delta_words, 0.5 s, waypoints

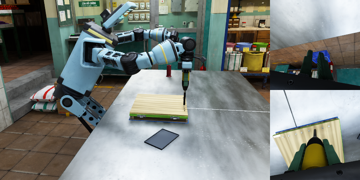R 265 374 1143, 0 100 0, -18 0 -98, 37. L 403 388 1995, 37 85 37, -70 0 72, 13. Base. Camera 563, -1 34 94, 100 3 0

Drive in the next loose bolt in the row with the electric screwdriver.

R left 1 down 9 tipaway 0 close 37 L right 0 B500500500
